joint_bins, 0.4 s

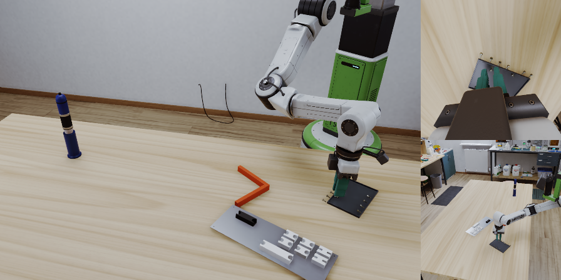R joints -7 53 -79 95 53 -103 143, 695 402 35, 0 -1 -100, -75 -66 1, 15. Torso joints 389. Base. Camera 1517 776 721, -56 -64 -53, -75 66 0

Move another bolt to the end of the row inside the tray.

129 123 131 128 123 126 156 41 128 128 128 128
